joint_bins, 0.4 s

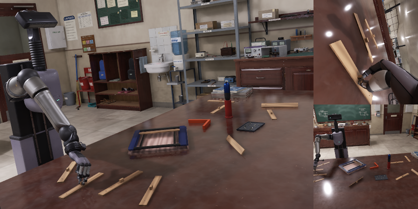R joints 110 18 8 76 59 20 -91, 627 -284 18, 2 -34 -94, 100 0 3, 0, tips 13 33 104, 14 48 105, 5 38 52, -8 36 47. Torso joints 728. Base. Camera 1615 -1012 526, -61 76 -20, 79 60 -11

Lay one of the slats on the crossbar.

143 125 121 138 141 125 120 1 128 128 128 128 128 128 128 128 128 128 128 128 128 128 128 128
